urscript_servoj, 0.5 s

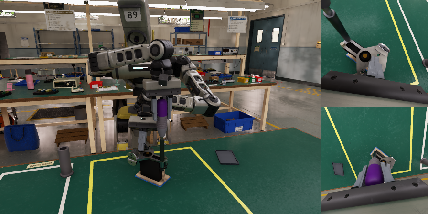R joints 99 -10 -84 41 -87 99 41, 530 58 1015, 0 1 -100, 18 -98 -1, 36. L joints 56 19 -75 111 -152 89 65, 454 -13 865, 57 -17 -81, -27 -96 0, 0. Torso joints 378. Base. Camera 1174 -16 1234, -95 10 -28, 11 99 -1
servoj([1.7210, -0.1672, -1.4722, 0.7193, -1.5257, 1.7220, 0.7197]) # right
rq_move(172) # right
servoj([0.9853, 0.3320, -1.3090, 1.9448, -2.6549, 1.5449, 1.1395]) # left
rq_move(255) # left
set_torso([0.378])
set_base([0.000, 0.000, 0.0000])

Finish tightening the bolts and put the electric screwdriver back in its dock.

servoj([1.7351, -0.1713, -1.4626, 0.7725, -1.5146, 1.7370, 0.7803]) # right
rq_move(195) # right
servoj([0.9787, 0.3319, -1.3156, 1.9265, -2.6523, 1.5369, 1.1360]) # left
set_base([0.000, 0.000, 0.0002])
